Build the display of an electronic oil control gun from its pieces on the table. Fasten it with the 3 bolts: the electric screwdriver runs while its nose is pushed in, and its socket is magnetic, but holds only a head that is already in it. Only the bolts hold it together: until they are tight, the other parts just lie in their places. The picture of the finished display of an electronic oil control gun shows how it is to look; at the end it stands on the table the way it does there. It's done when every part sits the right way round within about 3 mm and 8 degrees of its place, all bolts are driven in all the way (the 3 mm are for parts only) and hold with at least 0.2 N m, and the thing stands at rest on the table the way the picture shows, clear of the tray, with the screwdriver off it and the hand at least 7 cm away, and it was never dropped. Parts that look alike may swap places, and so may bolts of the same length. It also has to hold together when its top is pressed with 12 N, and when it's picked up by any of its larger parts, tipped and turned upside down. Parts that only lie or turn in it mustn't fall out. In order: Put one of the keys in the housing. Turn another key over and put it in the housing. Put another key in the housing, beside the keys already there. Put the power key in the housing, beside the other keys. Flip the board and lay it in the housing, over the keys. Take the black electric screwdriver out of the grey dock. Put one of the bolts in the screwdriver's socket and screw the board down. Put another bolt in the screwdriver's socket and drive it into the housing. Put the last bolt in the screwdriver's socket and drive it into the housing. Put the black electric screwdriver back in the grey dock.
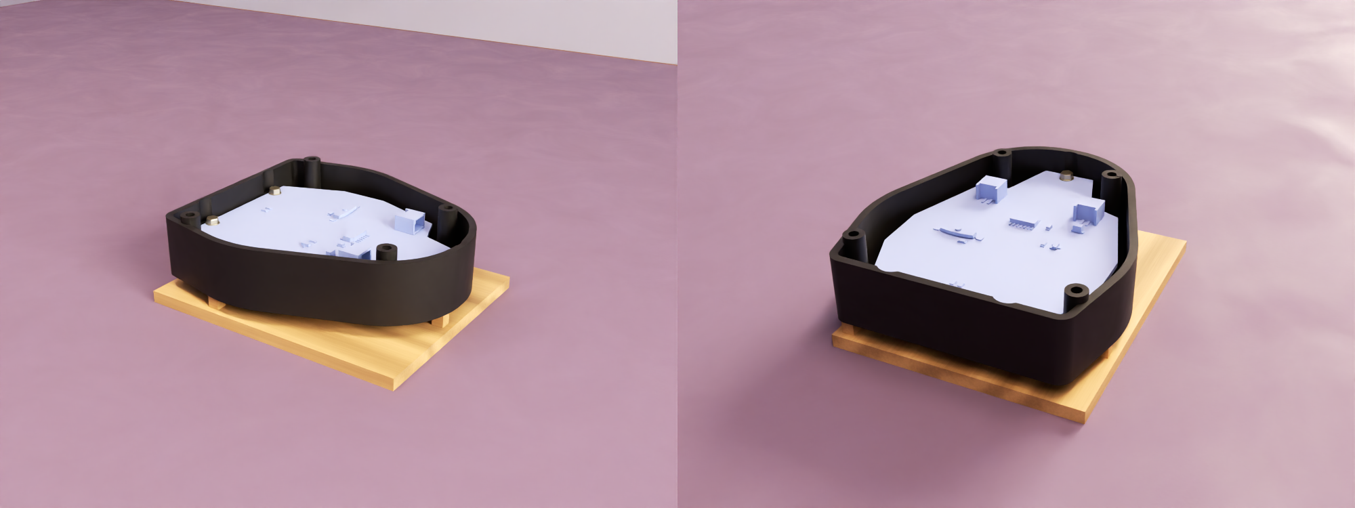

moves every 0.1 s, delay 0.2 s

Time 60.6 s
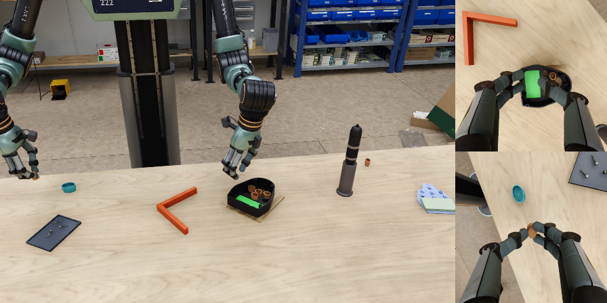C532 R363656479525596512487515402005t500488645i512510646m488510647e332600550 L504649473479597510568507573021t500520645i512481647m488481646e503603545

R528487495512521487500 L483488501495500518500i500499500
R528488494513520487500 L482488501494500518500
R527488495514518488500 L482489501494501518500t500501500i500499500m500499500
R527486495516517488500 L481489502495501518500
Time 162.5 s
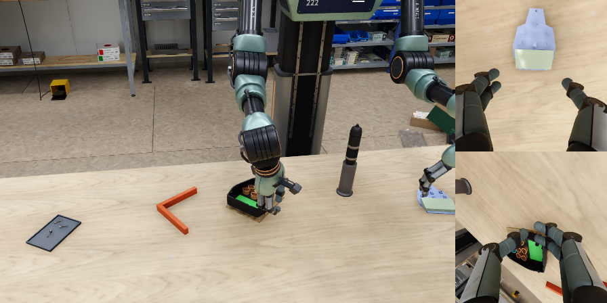C532 R529658448523592532443539428009t500487645i512512647m488512646e512593508 L645658462502600510600499491102t500560646i512441647m488441647e635600536

L504519514
L504525516501499500500
L502524513501499500500
L501519508
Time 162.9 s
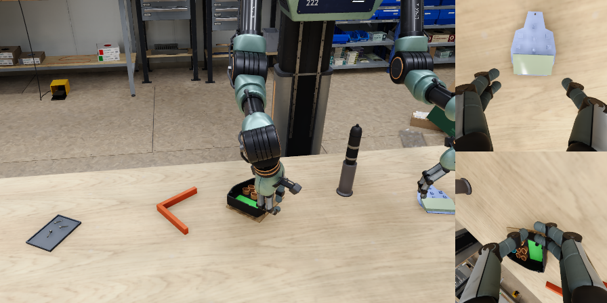C532 R529658448523592532443539428009t500487645i512512647m488512646e512593508 L645663465502599511600499491102t500560646i512441647m488441647e635602538

L500514503
L500510502
L500505501
hold
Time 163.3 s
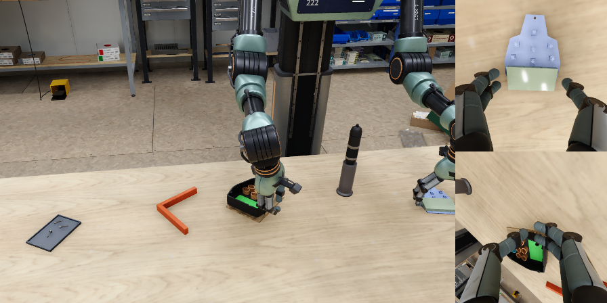C532 R529658448523592532443539428009t500487645i512512647m488512646e512593508 L646672468502599512600499492102t500560646i512441647m488441647e636602540

hold
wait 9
Lt500493500i500506500m500506500
Lt500487500i500512500m500512500
Li500512500m500512500
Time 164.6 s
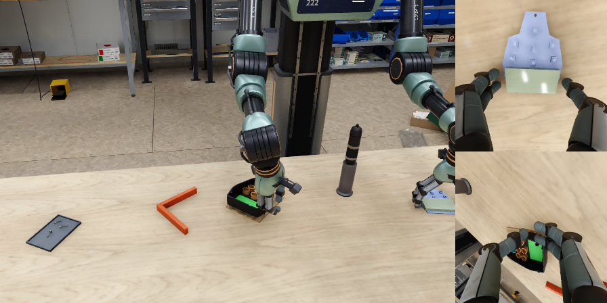C532 R529658448523592532443539428009t500487645i512512647m488512646e512593508 L646673468502599512600499492102t500560646i512441647m488441647e636602540

Li500505500m500505500
Lt500507500
Lt500502500i500504500m500503500
Lt500496500i500508500m500508500
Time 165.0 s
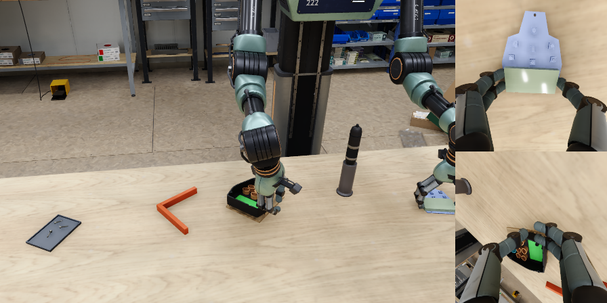C532 R529658448523592532443539428009t500487645i512512647m488512646e512593508 L646673468502599512600499492083t500551646i512451647m488451647e636602540

Lt500488500i500511500m500511500
hold
Lt500485499i500513499m500513499
hold
Li500513499
hold
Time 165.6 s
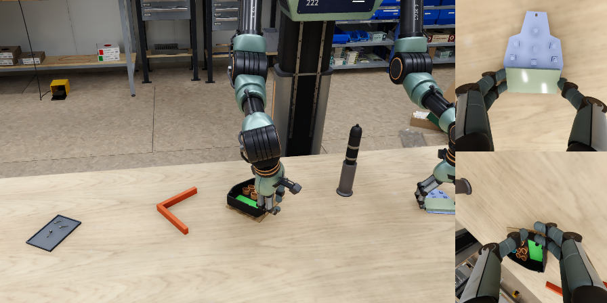C532 R529658448523592532443539428009t500487645i512512647m488512646e512593508 L646673468502599512600499492080t500552645i512455647m488455647e636602540

Lt500486500i500512499m500511499
Lt500487500i500511499
Lt500488500m500510499
Li500510500m500509500
Li500509500
Lt500489501
hold
Lt500488500i500510499
Lt500487500
hold
hold
Lt500488500i500510500
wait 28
Lm500510499
hold
hold
hold
Lm500509500
hold
hold
R501498501500500499500t500498500i500502500m500502500 L500495501
R504495502500501496500 L500487501
R507492503501502493500t500493500i500506500m500507500 L499478501501500501500t500487500
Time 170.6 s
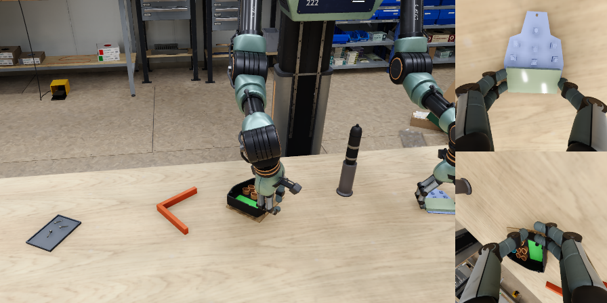C532 R529658448523592532443539428009t500487645i512512647m488512646e512593508 L646673468502599512600499492080t500552646i512455647m488455647e636602540

R510490505501504490500i500506500 L497470500502498503500
R513488505501505487500t500495500i500506500m500506500 L493469498503495507500
R515486505502505484500t500491500i500509500m500509500 L487475496506490513500m500510499
R516484504502505482500t500494500i500506500m500506500 L482481495510486519500
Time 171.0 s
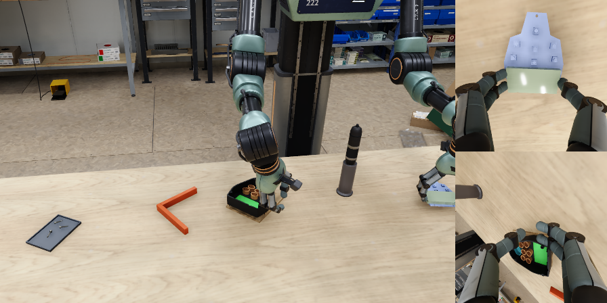C532 R532655449532589532445545430019t500481645i512517647m488517646e510593509 L646665468500599513600501493080t500552646i512455647m488455647e636603540

R517483504502506482500t500488500i500512500m500512500 L479484494511484521500
R517483505503506482500t500496500i500505500m500505500 L478484494511484521500
R517483506503506482500t500489500i500511500m500511500 L479484495511484522500t500488500m500509500
R517484506502506483500t500496500i500505500m500505500 L480484496510484522500
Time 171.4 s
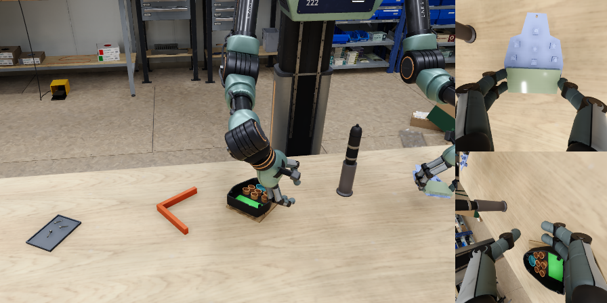C532 R540649450555577531452560435036t500473646i512526647m488526647e506595511 L638657466473594522596525513080t500552646i512455647m488455646e642598533

R518484508502506482500t500488500i500512500m500512500 L480483496510483522500
R518483508502506482500t500496500i500505500m500505500 L480483495511483521500i500509499
R518484508502505482500t500489500i500511500m500511500 L479484495510484521500
R519484507502506482500t500495500i500505500m500504500 L478485495510484522500
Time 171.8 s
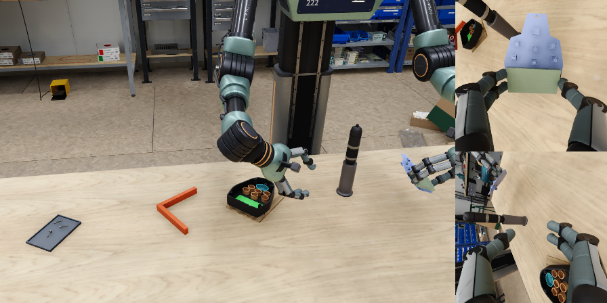C532 R548641452576559527465573442055t500463646i512535647m488535647e503597515 L628650464439576525577549540080t500552646i512455647m488455647e648594527

R520484507502506482500t500488500i500512500m500511500 L478485496510484522500
R520484507502506482500t500495500i500505500m500505500 L477485496511484521500
R520483506502506482500t500489500i500512499m500512500 L476485497511484521500
R519483506502505482500t500495500i500505499m500506500 L475484497510484521500
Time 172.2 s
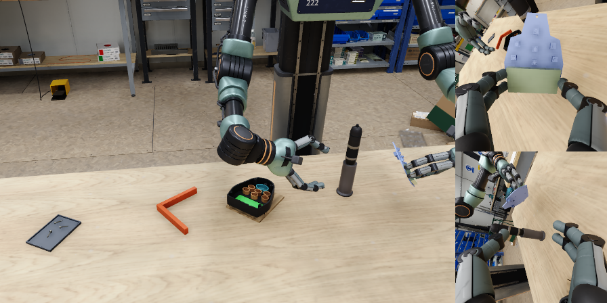C532 R556634455591536522480582446074t500454646i512545647m488544647e502600520 L618643461415549517547561564080t500552646i512455646m488455647e650592526

R519484507502505482500t500488500i500512500m500512500 L475484498510483522500m500508500
R519487507502505485500t500496500i500504500m500504500 L475485497509485520500t500489500
R522491505501504491500t500490500i500510500m500510500 L473487497508487517500
R522495503500502495500t500485499i500516499m500516499 L473490497506491513500
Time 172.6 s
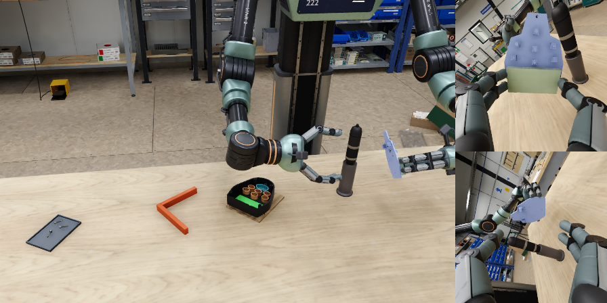C532 R565627457598511515498587450094t500444646i512555647m488555647e505602525 L607637459402519500511558581080t500552646i512455646m488455647e648597531

R518498502t500486500 L475494498503495507500
R512500501t500492500 L482497498i500508500
Rt500497500i500502500m500502500 L491499500
hold
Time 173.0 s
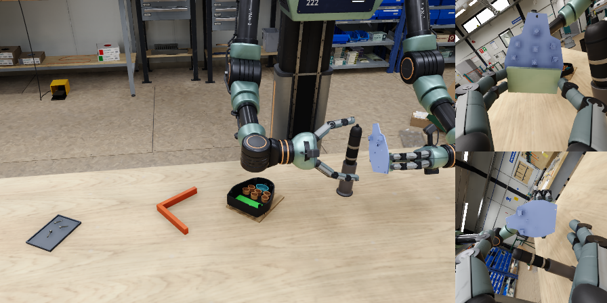C532 R573625458599501511505587451126t500428646i512572646m488572646e510604528 L596633457401500487489551586080t500553646i512455646m488455647e642600537

R500499502
Lt500488500
hold
hold
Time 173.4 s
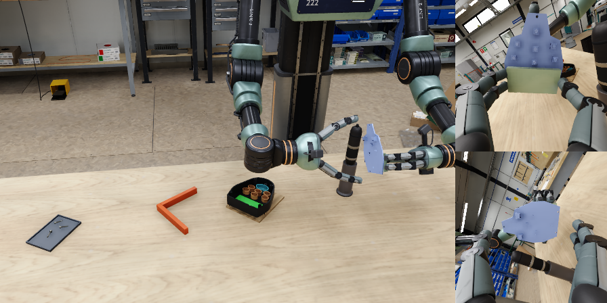C532 R575625458599501511505587451126t500425646i512574646m488574646e511604528 L594633456401501487489551585080t500553646i512455646m488455647e640601537

Li500509499
Lm500509499
hold
Li500509500
Li500508500m500508500
Lt500489500m500507500
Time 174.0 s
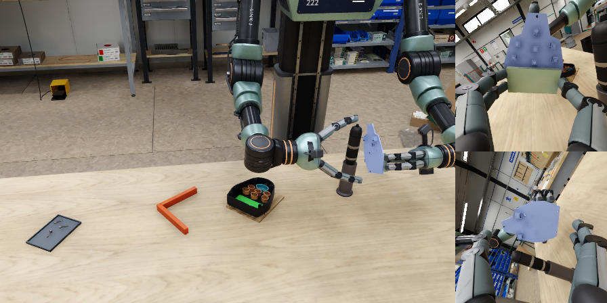C532 R575625458599501511505587451126t500425646i512574646m488574646e511604528 L594633457401501487489551585080t500553645i512455646m488455646e640601537

hold
hold
Lm500508500
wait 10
R505499502500499499500
R513499503501498498500
R519500504501497497500
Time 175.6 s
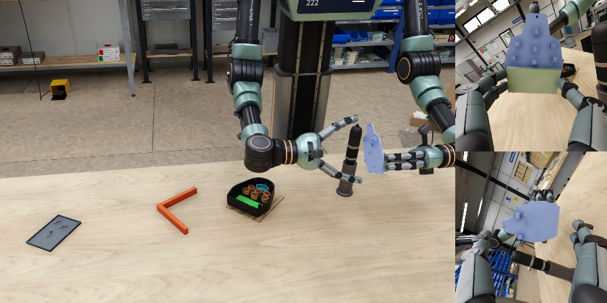C532 R575625458599501512505587451126t500425646i512574646m488574646e511604528 L594633457401501487489551585080t500553645i512455646m488455646e640601537

R521501504501496497500
R517501504500497498500
R513500503500499499500
R509500504
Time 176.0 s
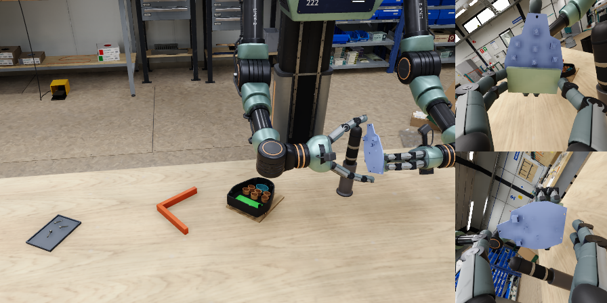C532 R583625459599497516511587452126t500425646i512574646m488574646e516603525 L594633457401501487489551585080t500553645i512455646m488455646e640601537

R508499504
R506499503
hold
hold
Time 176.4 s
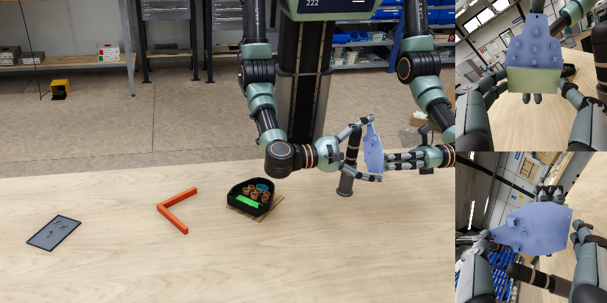C532 R587626461599496517511587452126t500425646i512574646m488574646e519603525 L594633457401501487489551585080t500553645i512455646m488455646e640601537

Rt500506500i500494500m500494500
Rt500511500i500490500m500490500
R500498502t500504501i500497501m500497501
Rt500507502i500495502m500495502
Rt500512504i500491503m500490503
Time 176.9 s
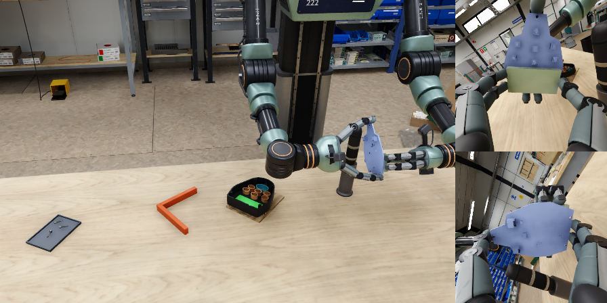C532 R587626460599496517511587452121t500430646i512568647m488568647e520603525 L594633457401501487489551585080t500553645i512455646m488455646e640601537

Ri500490503m500489503
Rt500513502i500489502m500489502
hold
hold
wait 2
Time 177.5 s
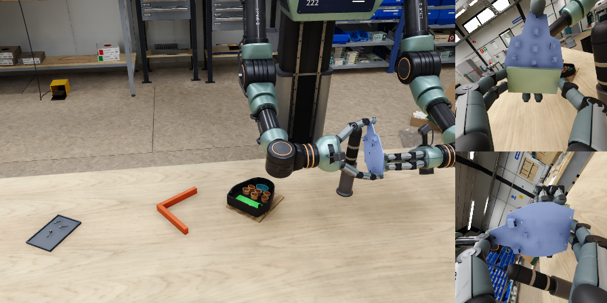C532 R587626461599496517511587452118t500433646i512567647m488567647e520603526 L594633457401501487489551585080t500553645i512455646m488455646e640601537

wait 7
Lt500494500i500504500m500504500
Lt500499500i500500501m500500501
Lt500501500i500498500m500498500
Lt500503500i500497500m500497500
Lt500504500i500496500m500496500
Rm500489503 Lt500507500i500491500m500491500
Lt500511500i500485500m500485500
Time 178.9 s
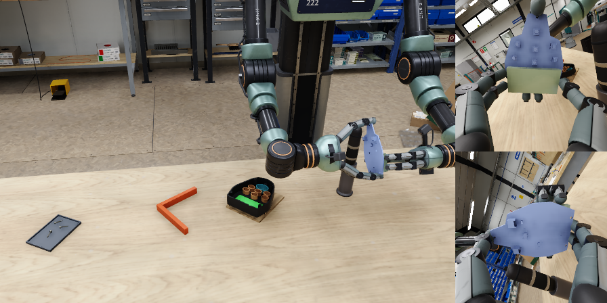C532 R587626461599496517511587452118t500433646i512567647m488567647e520603526 L594633457401501487489551585086t500555645i512453647m488453647e640601537

Lt500507500
hold
hold
Lt500499500
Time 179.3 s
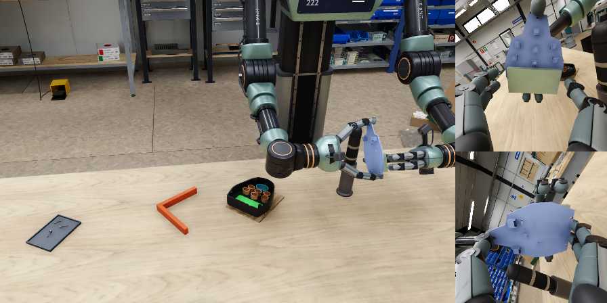C532 R587626461599496517511587452118t500433646i512567647m488567647e520603526 L594633457401501487489551585109t500565645i512438647m488439647e640601537

hold
R495499500 L501499501
R487499498 L503499501
R481499498500499501500 L505499501
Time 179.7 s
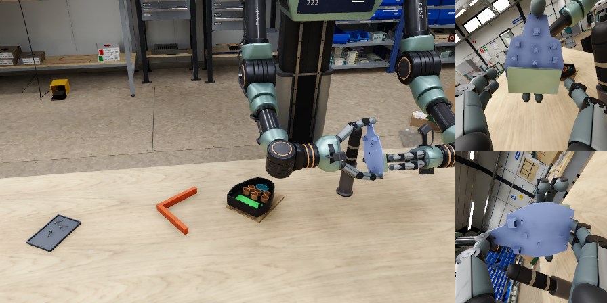C532 R587626461599496517511587452118t500433646i512567647m488567647e520603526 L594633457401501487489551585109t500564645i512437647m488437647e640601537

R477500500499499502500 L507499502
R474501505498498507500 L507499503
R468503510497497513500 L509499503
R465503514496496516500 L509498503
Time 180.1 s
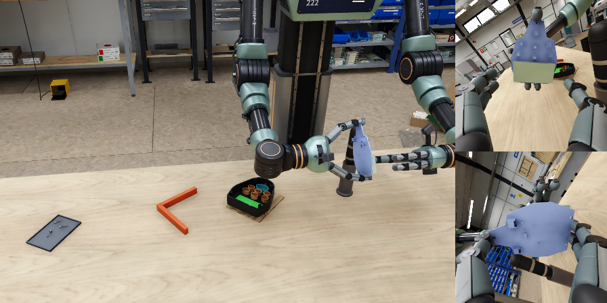C532 R579626460598499518509587452118t500433646i512567647m488567647e515603525 L597633457401501487489551585109t500564645i512437647m488437647e642600537

R464503515495496518500 L509498502
R464504515495496519500 L509499502
R464506515495495519500 L510499502
R464506515496495519500 L511499502
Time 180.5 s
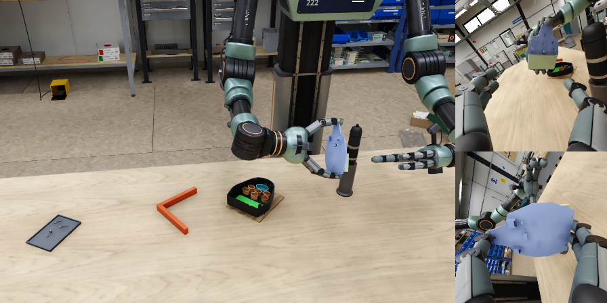C532 R564628465594524522491584447118t500433646i512567647m488567647e505604530 L600632457401501487489551585109t500564645i512437647m488437647e644600537

R465505514496495519500 L512499502
R465505514495495519500 L513498503
R465505515495495519500 L515499504
R466505515495496519500 L517499505
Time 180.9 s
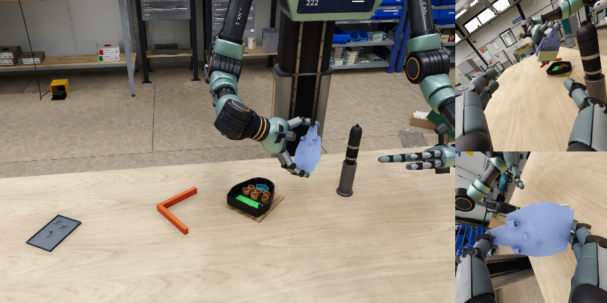C532 R548632471582552526472575440118t500433646i512567647m488567647e495603535 L605633458401501487489551585109t500564645i512437647m488437647e646600536

R467505514496495519500 L517499504
R466505514496495520500 L517499503
R466505516496495520500 L516499502
R464505517495495519500 L515498503
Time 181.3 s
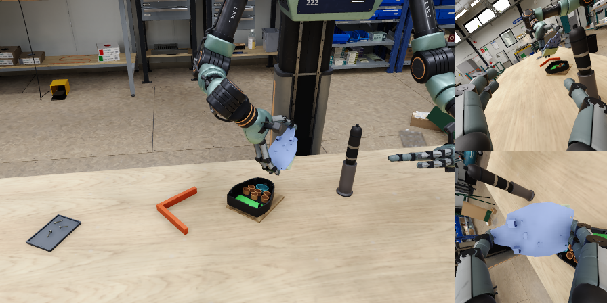C532 R533635477562574526456560433118t500433646i512567647m488567647e486602539 L612633459401501487489551585109t500564645i512437647m488437647e650599537

R463504515495496519500 L513498503
R462504515496496519500 L511498503
R466503514496496518500t500512503 L508499503
R472503511496496515500 L507500502
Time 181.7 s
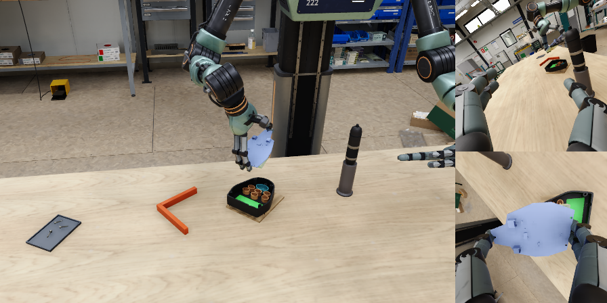C532 R517638483536590523446541426118t500433646i512567647m488567647e478599545 L618632460401501487489551585109t500564645i512437647m488437647e654598536

R480502508497497511500 L506499502
R488501505499498507500m500490502
hold
hold
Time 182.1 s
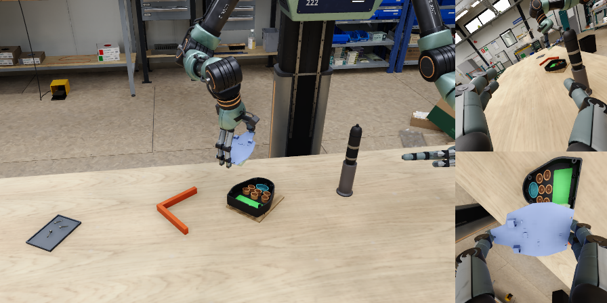C532 R505640487517596520443526422118t500432646i512567647m488567647e472596550 L621632460401501487489551585109t500564645i512437647m488437647e656597536

Rt500513503
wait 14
R501499501
R506504498
R512510494
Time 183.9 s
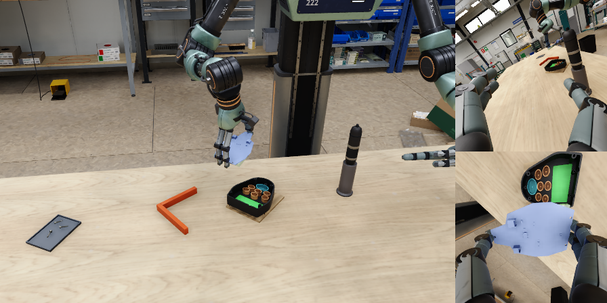C532 R505640487516597521443526422118t500432646i512567647m488567647e473597550 L621632460401501487489551585109t500564645i512437647m488437647e656597536

R517515490500500501500
R521519486
R523520484500500502500
R522520485
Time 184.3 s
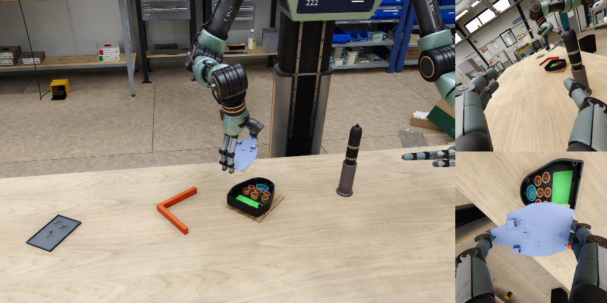C532 R509644485515597521443526422118t500432646i512567647m488567647e482602548 L621632460401501487489551585109t500564645i512437647m488437647e656597536

R517520489
R513521493
R507521497
R503520499 L500499501
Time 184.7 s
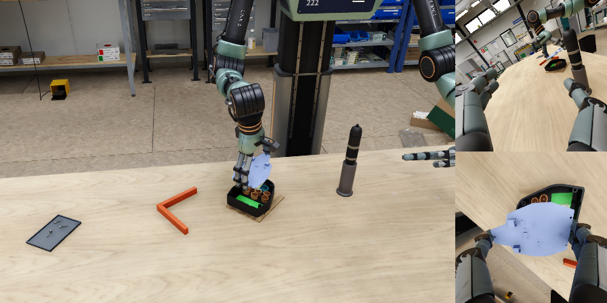C532 R518654478514597521443525422118t500432646i512567647m488567647e498607544 L621633460401501487489551585109t500564645i512437647m488437647e656597536

R501516500
R500512501
R500509501
R500507501
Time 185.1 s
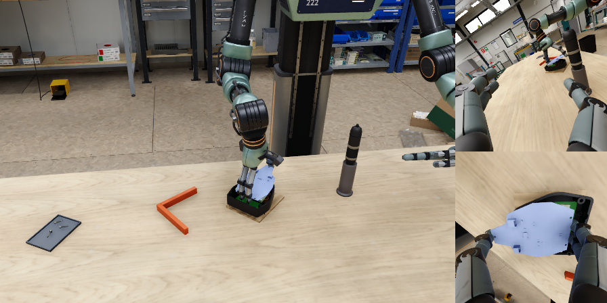C532 R520663477514597521443525422118t500432646i512567647m488567647e503607543 L621632460401501487489551585109t500564645i512437647m488437647e656597535

R500503501
hold
hold
hold
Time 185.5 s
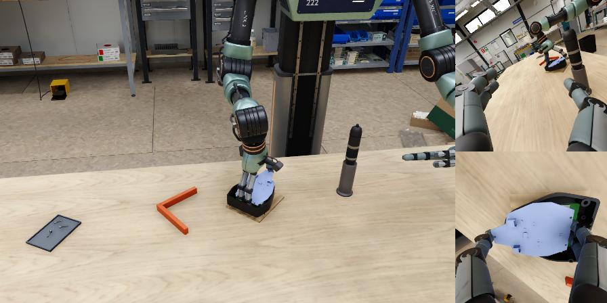C532 R520666477514597521443525422118t500432646i512567647m488567647e503607543 L621633460401501487489551585109t500564645i512437647m488437647e656597535

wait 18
Rt500512503m500491502
Rt500506501i500495501m500496501
Rt500499500i500501500m500501500
Rt500498500i500502500m500502500
Rt500497500i500503500m500503500
Rt500497500i500503500m500503500
hold
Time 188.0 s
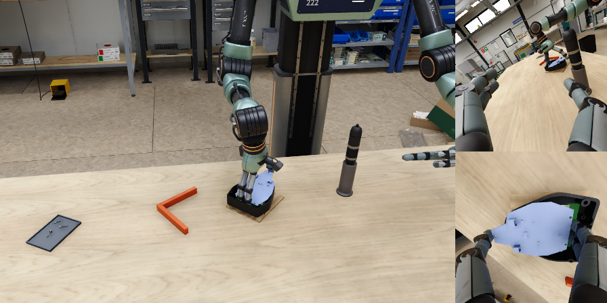C532 R520666477514597521443525422123t500430646i512569647m488569647e503607544 L621633460401501487489551585109t500564645i512437647m488437647e656597535

Rt500498500
Ri500501500m500501500
R500494501t500499500
R500486501499500501500t500501500i500499500m500499500
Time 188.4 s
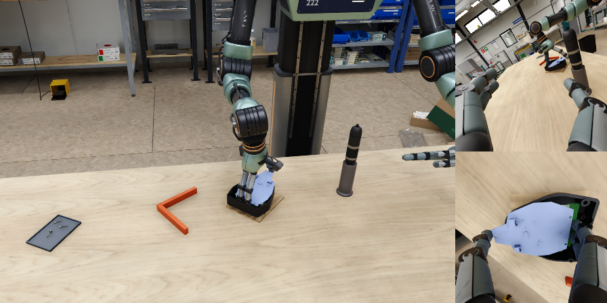C532 R520666477514597521443525422126t500427646i512572647m488572647e503607543 L621633460401501487489551585109t500564645i512437647m488437647e656597535

R501482503496500503500t500502500m500499500
R502482504491500505500t500505501i500496501m500496501
R503486506487499508500t500505501i500496501m500496501
R503490506484499510500t500505501i500496501m500496501
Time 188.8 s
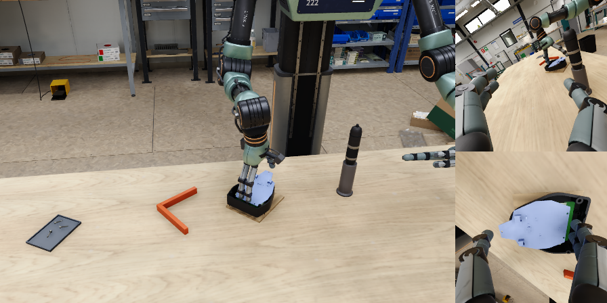C532 R520660477511598516442520421126t500428646i512571647m488571647e503608545 L621633460401501487489551585109t500564645i512437647m488437647e656597535

R502493504487499507500i500497501m500497501
Rt500503501i500497501m500497501
R499499500499500501500i500498500m500498500
Ri500498500m500498500
